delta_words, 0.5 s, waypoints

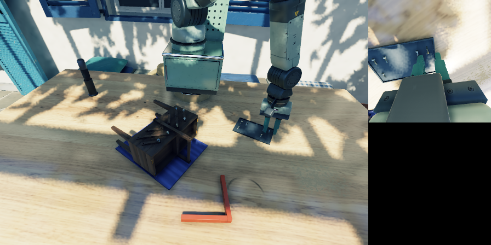R 346 471 498, 12 99 -8, 87 -14 -47, 24. Camera 502, 1 66 75, 100 -1 0

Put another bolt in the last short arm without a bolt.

R right 1 down 14 ccw 1 close 11
